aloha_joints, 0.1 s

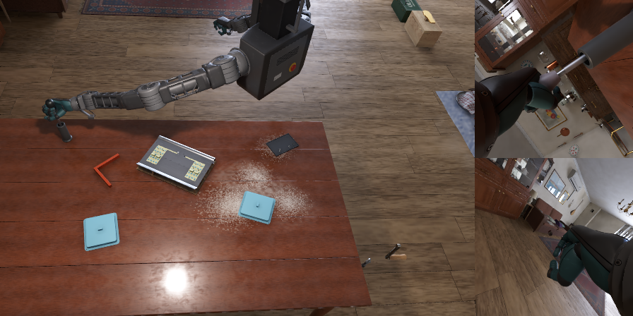R joints 81 58 -111 107 1 -47 100, 621 -261 113, 43 -1 -90, 90 0 43, 2, tips 17 34 106, 18 60 108, 7 43 74, -10 40 66. L joints 61 68 -88 49 -13 -43 32, 528 893 198, -16 99 -6, -99 -15 5, 0, tips 36 -63 103, 20 -35 70, 5 -33 70, -9 -31 64. Torso joints 414. Base. Camera -778 1102 1419, 38 -46 -80, -70 -71 8
[1.070, 1.192, -1.533, 0.847, -0.224, -0.755, 0.562, 0.00, 0.036, -0.063, 0.103, 0.020, -0.035, 0.070, 0.005, -0.033, 0.070, -0.009, -0.031, 0.064, 1.416, 1.010, -1.945, 1.867, 0.014, -0.826, 1.750, 0.02, 0.017, 0.034, 0.106, 0.018, 0.060, 0.108, 0.007, 0.043, 0.074, -0.010, 0.040, 0.066, 0.414, 0.000, 0.000, 0.000]

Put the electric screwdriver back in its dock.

[1.029, 1.138, -1.532, 0.763, -0.254, -0.730, 0.629, 0.00, 0.035, -0.064, 0.102, 0.020, -0.044, 0.056, 0.005, -0.048, 0.063, -0.010, -0.042, 0.049, 1.415, 1.009, -1.944, 1.866, 0.014, -0.826, 1.750, 0.03, 0.017, 0.034, 0.107, 0.018, 0.060, 0.108, 0.007, 0.044, 0.073, -0.010, 0.040, 0.066, 0.414, 0.000, 0.000, 0.000]
